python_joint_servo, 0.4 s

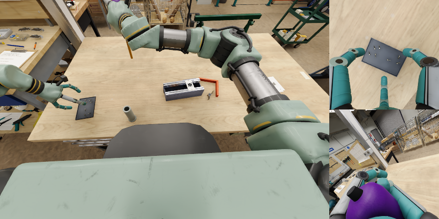R joints 88 5 -83 94 23 -70 -106, 650 178 395, 87 50 -3, 20 -40 -90, 10, tips 0 0 136, -14 -8 56, 18 -12 84. L joints 63 81 -73 97 -102 76 -127, 447 457 82, 21 -30 -93, -47 -86 18, 96, tips 0 55 147, 49 -29 147, -48 -28 147. Torso joints 319. Base. Camera 91 1 577, 49 -3 -87, -5 -100 0
right.servo_j([1.530, 0.087, -1.452, 1.643, 0.401, -1.217, -1.845])
right.gripper.move(0.010)
right.move_thumb(0.000, 0.000, 0.136)
right.move_index(-0.014, -0.008, 0.056)
right.move_middle(0.018, -0.012, 0.084)
left.servo_j([1.097, 1.408, -1.270, 1.691, -1.782, 1.333, -2.218])
left.gripper.move(0.096)
left.move_thumb(0.000, 0.055, 0.147)
left.move_index(0.049, -0.029, 0.147)
left.move_middle(-0.048, -0.028, 0.147)
torso.move(0.319)
base.move(0.000, 0.000, 0.000)

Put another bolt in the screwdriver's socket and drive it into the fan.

right.servo_j([1.535, 0.088, -1.453, 1.642, 0.413, -1.216, -1.850])
right.gripper.move(0.000)
right.move_thumb(0.000, 0.002, 0.135)
right.move_index(0.013, 0.012, 0.019)
right.move_middle(-0.021, 0.000, 0.022)
left.servo_j([1.055, 1.428, -1.260, 1.675, -1.690, 1.248, -2.216])
left.gripper.move(0.129)
left.move_thumb(0.000, 0.072, 0.146)
left.move_index(0.063, -0.036, 0.147)
left.move_middle(-0.062, -0.036, 0.147)
